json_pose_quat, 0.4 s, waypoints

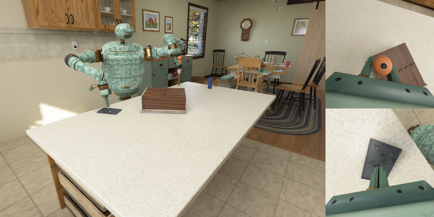R 571 -206 809, 1 12 -99, -100 4 -1, 2. L 555 356 1071, 44 26 -86, 51 -86 0, 35. Base. Camera 1854 -268 1240, -88 33 -35, 35 94 0
{"right": {"position": [0.571, -0.206, 0.809], "rotation": [0.045, -0.690, 0.721, 0.039], "gripper": 0.002}, "left": {"position": [0.555, 0.356, 1.071], "rotation": [0.071, -0.930, -0.254, -0.256], "gripper": 0.035}, "base": [0.000, 0.000, 0.000]}

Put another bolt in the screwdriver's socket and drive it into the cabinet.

{"right": {"position": [0.547, -0.164, 0.826], "rotation": [0.157, -0.872, 0.458, 0.081], "gripper": 0.004}, "left": {"position": [0.544, 0.265, 1.075], "rotation": [0.016, -0.962, -0.061, -0.267], "gripper": 0.000}}
